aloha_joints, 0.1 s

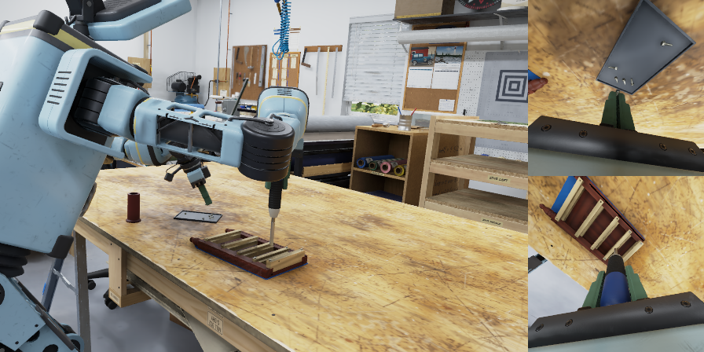R joints 94 61 -58 111 -94 106 -14, 460 -340 216, -1 0 -100, 87 -49 -1, 32. L joints 78 27 -66 101 43 -78 32, 550 72 67, 39 -21 -90, 54 84 4, 2. Torso joints 420. Base. Camera -310 -1119 447, 67 72 -19, 74 -67 6
[1.360, 0.476, -1.155, 1.768, 0.752, -1.367, 0.553, 0.02, 1.641, 1.072, -1.010, 1.938, -1.649, 1.856, -0.248, 0.29, 0.420, 0.000, 0.000, 0.000]

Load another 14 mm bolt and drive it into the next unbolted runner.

[1.379, 0.518, -1.238, 1.853, 0.664, -1.259, 0.319, 0.03, 1.673, 1.007, -1.034, 1.828, -1.684, 1.861, -0.300, 0.00, 0.420, 0.000, 0.000, 0.000]
